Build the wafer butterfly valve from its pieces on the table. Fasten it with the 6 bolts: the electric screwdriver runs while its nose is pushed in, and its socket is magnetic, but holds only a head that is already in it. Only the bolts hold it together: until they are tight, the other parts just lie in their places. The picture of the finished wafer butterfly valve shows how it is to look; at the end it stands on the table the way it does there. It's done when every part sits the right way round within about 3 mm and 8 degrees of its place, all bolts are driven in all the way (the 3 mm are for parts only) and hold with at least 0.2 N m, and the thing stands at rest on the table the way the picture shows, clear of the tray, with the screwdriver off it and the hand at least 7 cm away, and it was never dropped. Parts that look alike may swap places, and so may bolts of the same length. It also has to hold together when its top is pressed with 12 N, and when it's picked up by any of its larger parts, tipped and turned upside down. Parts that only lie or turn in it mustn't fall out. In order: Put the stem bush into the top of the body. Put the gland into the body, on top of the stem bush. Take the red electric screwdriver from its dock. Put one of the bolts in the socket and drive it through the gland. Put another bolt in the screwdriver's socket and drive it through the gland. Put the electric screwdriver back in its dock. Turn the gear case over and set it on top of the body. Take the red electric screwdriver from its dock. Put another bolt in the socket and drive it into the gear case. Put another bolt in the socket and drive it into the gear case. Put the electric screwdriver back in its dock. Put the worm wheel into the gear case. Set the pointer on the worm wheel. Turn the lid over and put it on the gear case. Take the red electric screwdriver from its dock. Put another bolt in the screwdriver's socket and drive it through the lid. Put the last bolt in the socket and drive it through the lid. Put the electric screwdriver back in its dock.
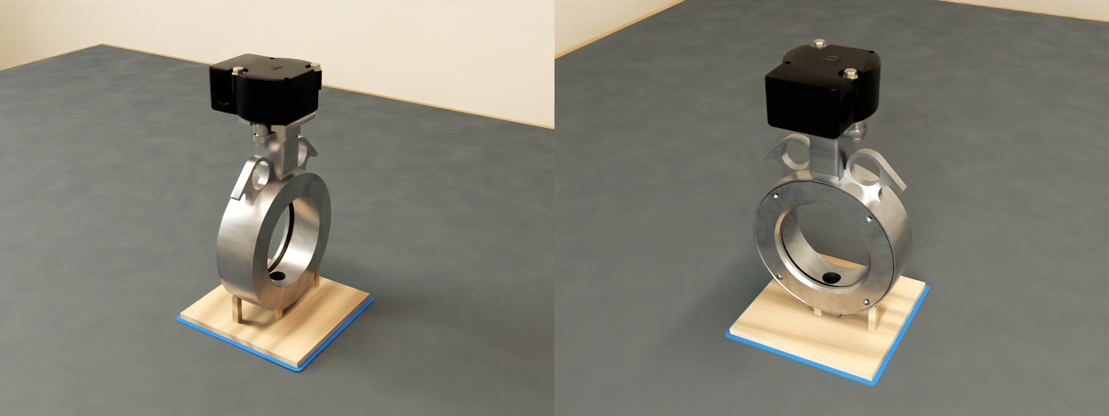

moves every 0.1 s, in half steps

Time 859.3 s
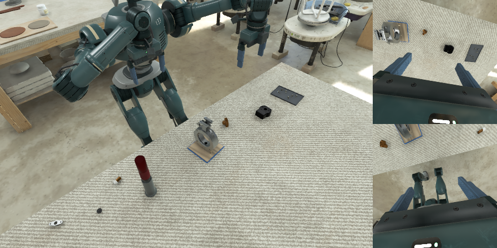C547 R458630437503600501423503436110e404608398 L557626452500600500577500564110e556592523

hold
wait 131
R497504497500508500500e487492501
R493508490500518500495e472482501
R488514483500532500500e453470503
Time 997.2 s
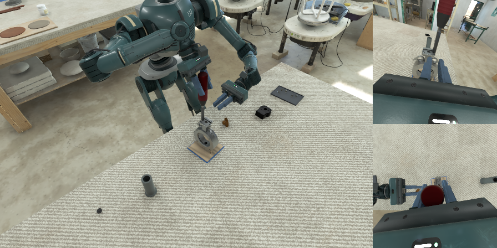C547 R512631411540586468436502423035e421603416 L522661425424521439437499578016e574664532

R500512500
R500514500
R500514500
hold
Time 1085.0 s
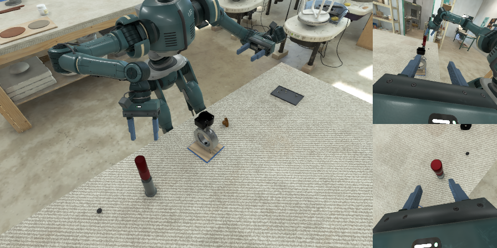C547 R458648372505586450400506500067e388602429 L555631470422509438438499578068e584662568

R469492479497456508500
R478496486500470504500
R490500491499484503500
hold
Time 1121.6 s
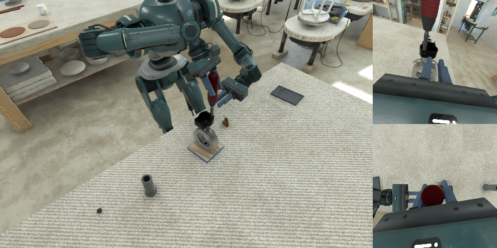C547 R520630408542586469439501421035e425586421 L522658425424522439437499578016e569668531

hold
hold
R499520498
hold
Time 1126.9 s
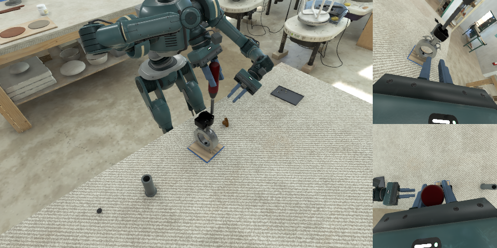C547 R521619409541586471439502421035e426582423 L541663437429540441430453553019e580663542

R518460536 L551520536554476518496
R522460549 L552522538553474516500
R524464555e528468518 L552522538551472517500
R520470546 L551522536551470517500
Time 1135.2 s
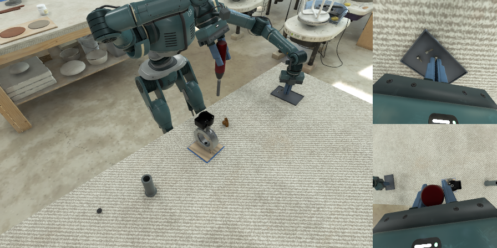C547 R527609422541586471439502421035e434574427 L628710499499600500598501479004e594643564

L498500501500500500497
hold
hold
L501500502500500500504
hold
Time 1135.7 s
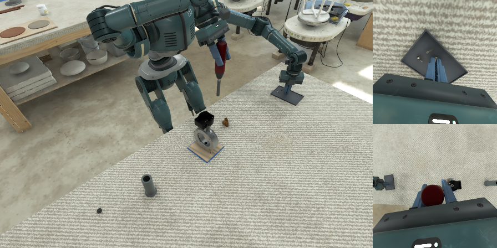C547 R527609422541586471439502421035e434574427 L628710499499600500598501479003e594643565

hold
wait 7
L500498500
L500484500
L499468498500502500500
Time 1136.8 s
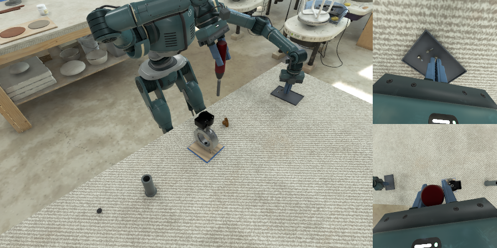C547 R528609422541586471439502421035e434574427 L628707499499600500598501478003e595642565

L496452495496510502500
L491444491493520505500
L478452486491536509500
L466464478485548511500
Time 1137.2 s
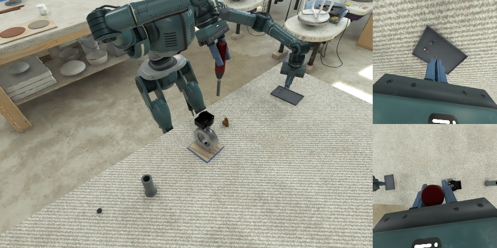C547 R527609422541586471439502421035e434574427 L624697496494600494591503458003e596639567

L458476469482552513500
L453482464481554511500
L451484463478556510500
L450482465475556509500
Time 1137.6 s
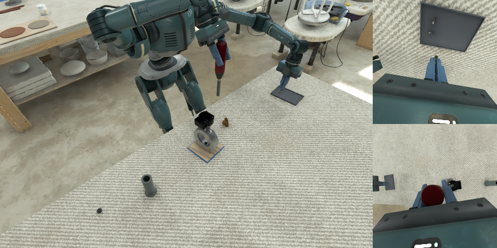C547 R527609422541586471439502421035e434574427 L614693488481597484565500424003e596639567

L450482465475554507500
L449482464471554504500
L447484464471554504500
L445482465471552504500
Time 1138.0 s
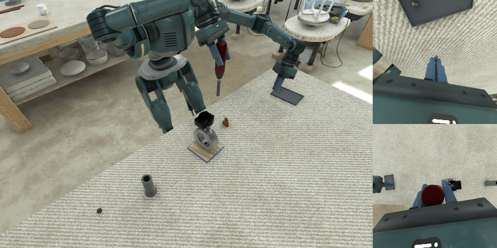C547 R527609422541586471439502421035e434574427 L602689480469591474529483406003e595641566

L447480464468550501500
L450482465465550500500
L450482467464550498500
L451480465462548497500
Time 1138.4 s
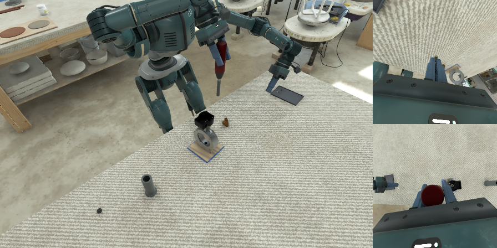C547 R527609422541586471439502421035e434574427 L591684472457583465493458409003e594644564

L451478463461546496500
L449480464461546496500
L450480465458544494500
L450480465457540493500
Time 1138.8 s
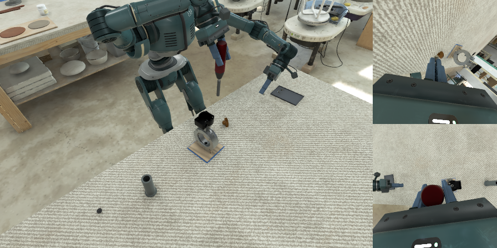C547 R527609422541586471439502421035e434574427 L579680464447573457463434435003e592647561

L449478464454538490500
L449478464454538490500
L451476465452538491500
L451478469451536489500
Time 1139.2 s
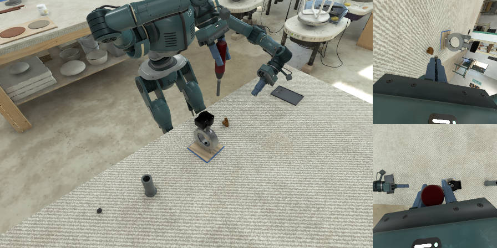C547 R527609422541586471439502421035e434574427 L568674456438560450444421475003e590652558

L451478469450532487500
L452480466450530485500
L451478465448528486500
L450478465447526484500
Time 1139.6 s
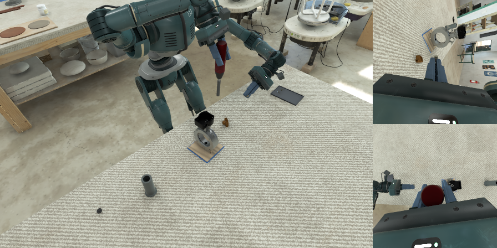C547 R527609422541586471439502421035e434574427 L557669448432546443434427520003e586658554

L450478467447524484500
L451480469447524484500
L453480468444520483500
L451480469444516481500
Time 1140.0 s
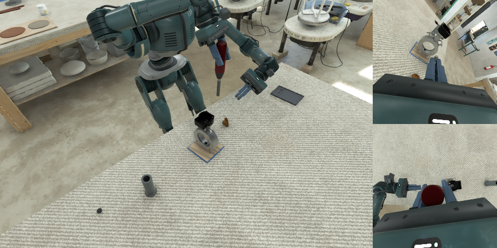C547 R527609422541586471439502421035e434574427 L546665441427530439433453557003e580665548

L450478467444514481500
L450478465444514483500
L449478464449512483500
L446478463457508486500
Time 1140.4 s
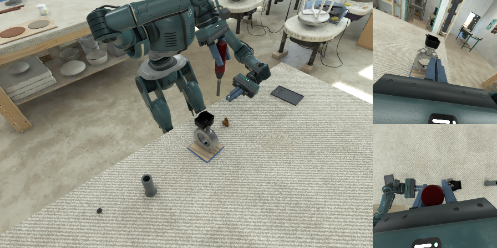C547 R527609422541586471439502421035e434574427 L534659434423515437436489576003e572671542

L443476460472506491500
L445476459487504495500
L457480467495500498500
L472486477
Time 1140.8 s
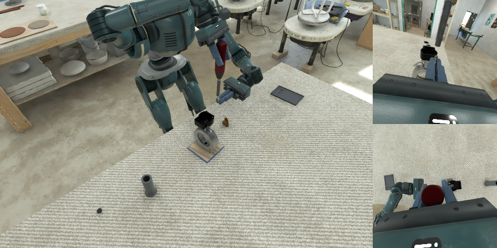C547 R527609422541586471439502421035e434574427 L523655426423511438437499578003e567671533

L487492490500500500500
hold
hold
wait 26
R499498503
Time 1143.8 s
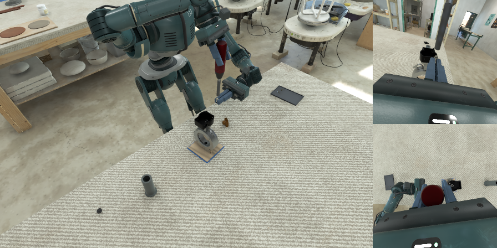C547 R527609422541586471439502421035e434574427 L523654425423511438437498578003e566671531

R497504503
R495510504
R497514503
R498514501
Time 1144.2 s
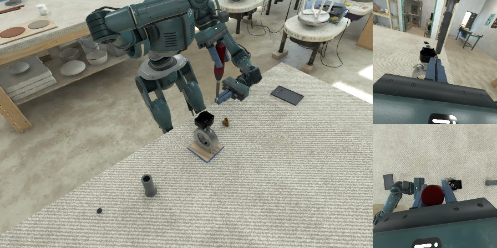C547 R527612423541586471439502421035e433575427 L523654425423511438437498578003e566671531

R500512500
R500508500
R500504500
R498504501
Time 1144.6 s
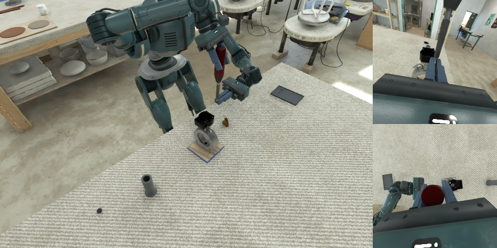C547 R527614423541586471439502421035e433576426 L523654425423511438437498578003e566671531

R498504501
R498504501
R500502500
hold
R500502500
R500504500
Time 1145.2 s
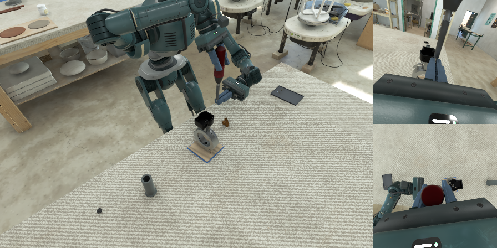C547 R527615423541586471439502421035e433576426 L523655425423512438437498578003e566671531

hold
R498504501
R499504503
R501504502
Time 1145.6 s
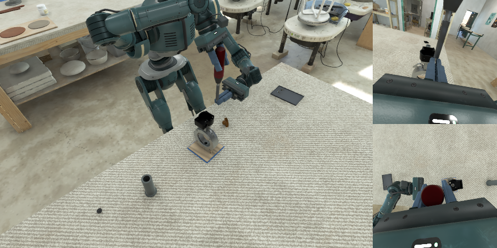C547 R527615423542586470439502421035e433576426 L523655425423512438437498578003e566671531

R502506499
hold
R500506500
R500506500
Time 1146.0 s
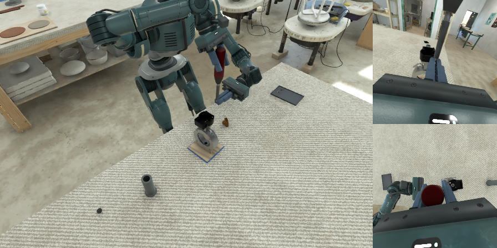C547 R527615423541586470439502421035e433577426 L523655425423512438437498578003e566671531

R500508500
hold
R500502500
R500498500
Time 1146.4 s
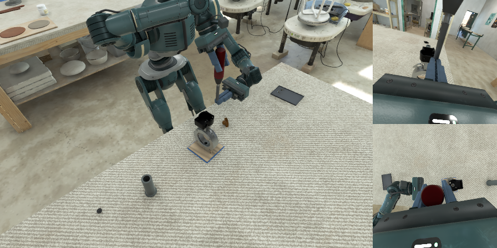C547 R527615423541586471439502421035e433577426 L523655425423512438437498578002e566671531

hold
hold
hold
hold
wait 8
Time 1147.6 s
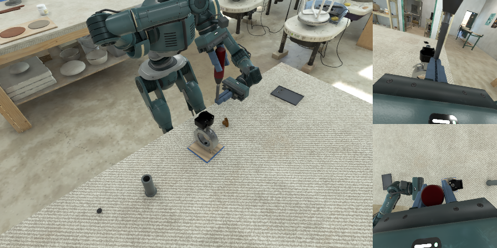C547 R527615423541586471439502421035e433577426 L523655425423512438437498578002e566671531

R500500500 L500498500498500501514
R500498500
L500498500
R499498503
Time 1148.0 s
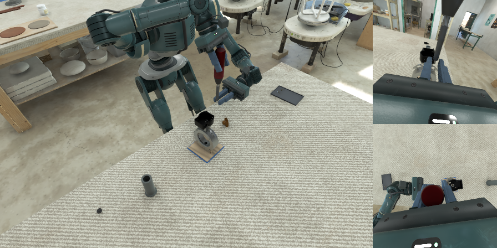C547 R527616423541586471439502421035e433577426 L523654425423511438437499578016e566671531

hold
hold
hold
hold
R500496500
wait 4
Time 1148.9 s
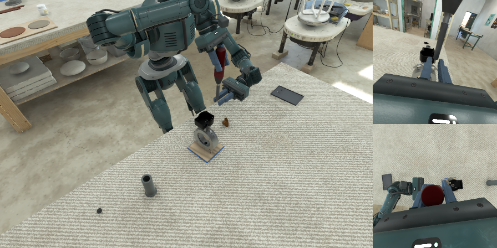C547 R527615423541586471439502421035e433577426 L523654425423511438437499578016e566671531

R498494501 L500502500502500499500
R498490501 L500506500503500497500
R492486497 L501508502504500494500
R484486489 L501510502506500493500
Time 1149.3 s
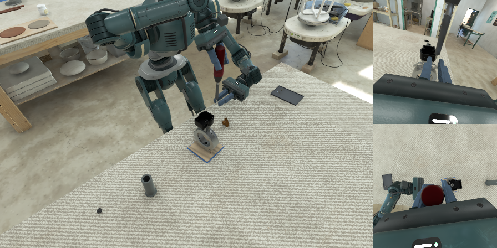C547 R526613422541586471439502421035e433576426 L523656425423515438437499578016e567670531

R472494477 L500510500506500493500
R460504465e456512495 L501510497506500493500
R454512459 L502508499504500494500
R453512458 L500504500503500497500
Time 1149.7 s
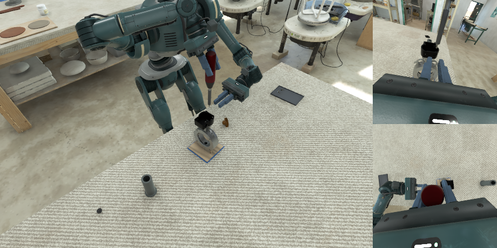C547 R517615414542586471439502421035e424579425 L523658425424521439437499578016e568669531

R456514460 L498502501
R461516467
R472516477
R488512488
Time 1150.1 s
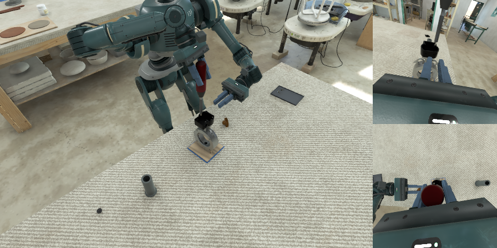C547 R510619408541586471439502421035e416585423 L523658425424521439437498578016e569669531

R498506496
hold
hold
hold
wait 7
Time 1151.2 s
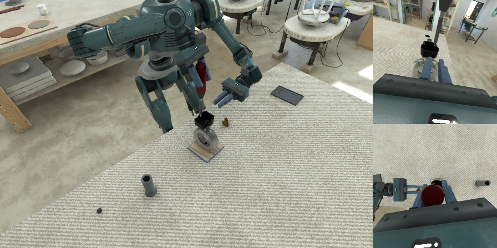C547 R510619408541586471439502421035e416585423 L523658425424521439437498578016e569669531

hold
hold
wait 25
R500500500
R502502499
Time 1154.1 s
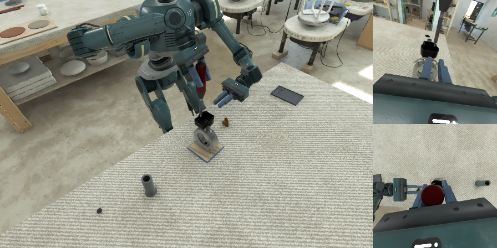C547 R510619408541586471439502421035e416585423 L523658425424521439437498578016e569669531

R502504499
R502504499
R500506500
R500508500
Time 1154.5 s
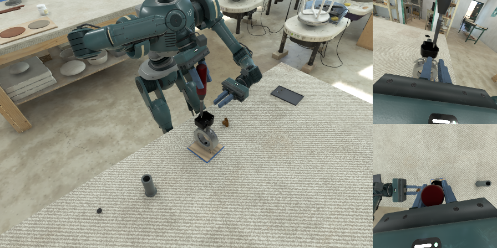C547 R510621407541586471439502421035e416586423 L523658425424521439437498578016e569669531

R500508500
R500508500
R498508501
R496508502
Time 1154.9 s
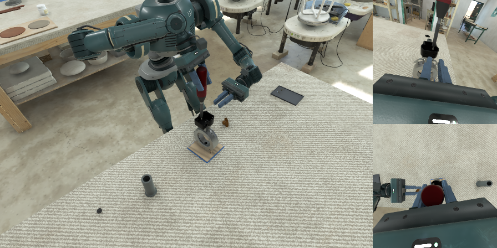C547 R510623407541586471439502421035e416587422 L523658425424521439437498578016e569669531

R496508502
R498508501e496496502
R500506500
R501506502
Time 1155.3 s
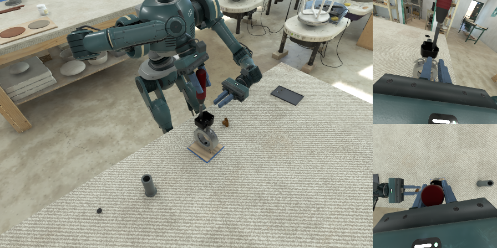C547 R510625407541586471439502421035e415587423 L523658425424521439437499578016e568669531

R499508503
R498512501
R500516500
R500498500500500500500
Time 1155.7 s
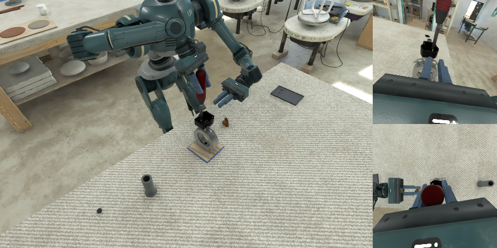C547 R510626407542586470439502421035e415587422 L523658425424521439437499578016e568669531

hold
hold
hold
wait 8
R498500501
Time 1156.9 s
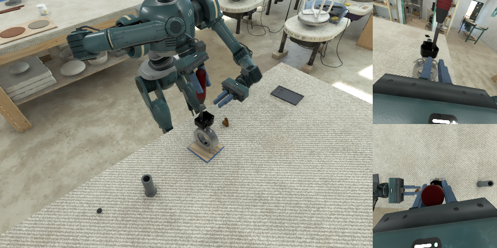C547 R510625407542586470439502421035e415587422 L523658425424521439437499578016e568669531

R496500502
hold
hold
R501498502501500502500
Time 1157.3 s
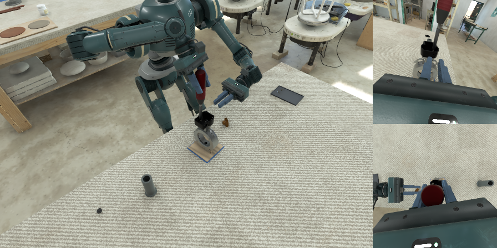C547 R510626408542586470439502421035e414587422 L523658425424521439437498578016e568669531

R501504502
R500508500
R498508501
R498508501
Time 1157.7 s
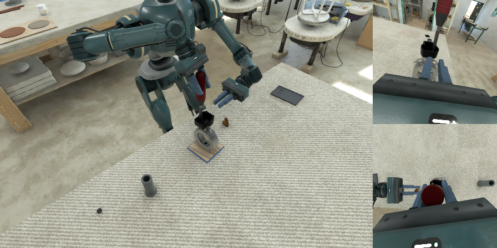C547 R510627408542586470439502421035e414588422 L523658425424521439437499578016e568669531

R498510501
hold
R500498500
R500498500
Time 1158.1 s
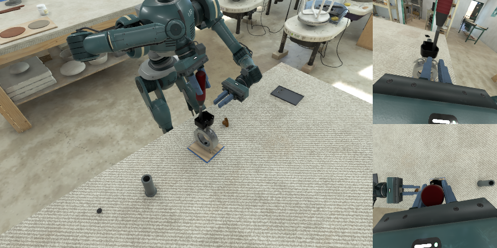C547 R510627408542586470439502421035e414588422 L523658425424521439437499578016e568669531

hold
hold
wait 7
R500504500
R500508500
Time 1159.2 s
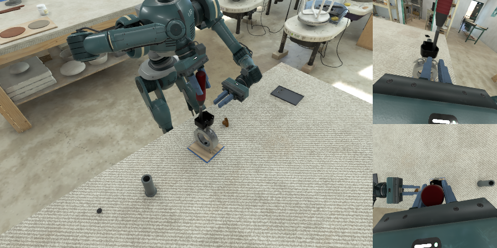C547 R510628408542586470439502421035e414588422 L523658425424521439437499578016e568669531

R500510500
R500510500
R500512500
hold
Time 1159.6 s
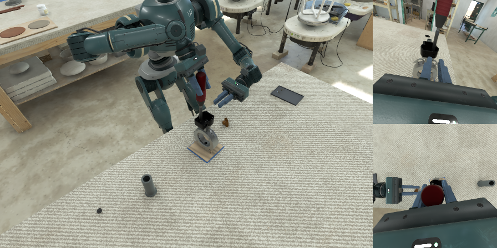C547 R510628408542586470439502421035e414588422 L523658425424521439437499578016e568669531

R500510500
R500510500
R500512500
hold
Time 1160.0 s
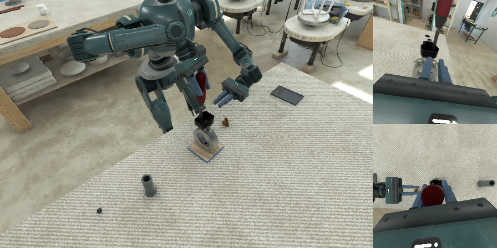C547 R510629408542586470439502421035e414588422 L523658425424521439437499578016e568669531

hold
R499512498
hold
R500512500
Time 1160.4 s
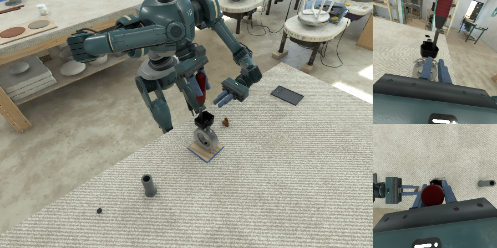C547 R510629408542586470439502421035e414589422 L523658425424521439437499578016e568669531

R500512500
R500514500
hold
hold
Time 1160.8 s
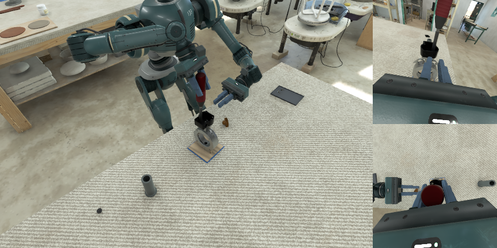C547 R510629408542586470439502421035e414589422 L523658425424521439437499578016e568669531

R499514498
hold
R499514498
R500516500
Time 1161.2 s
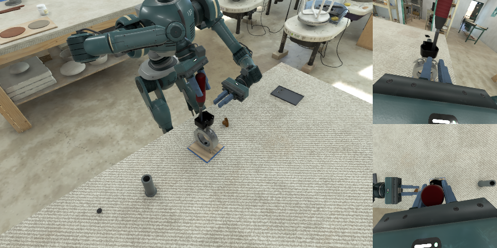C547 R510629408542586470439502421035e414589422 L523658425424521439437499578016e568669531

hold
hold
R499516498
hold
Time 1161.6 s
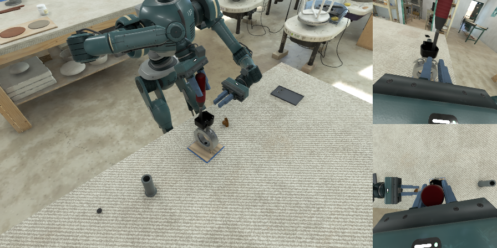C547 R510629408542586470439502421035e414589422 L523658425424521439437499578016e568669531

R499516498
hold
hold
hold
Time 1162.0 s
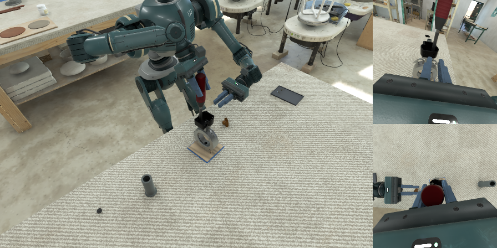C547 R510630408542586470440502420035e414589422 L523658425424521439437499578016e568669531

hold
hold
hold
hold
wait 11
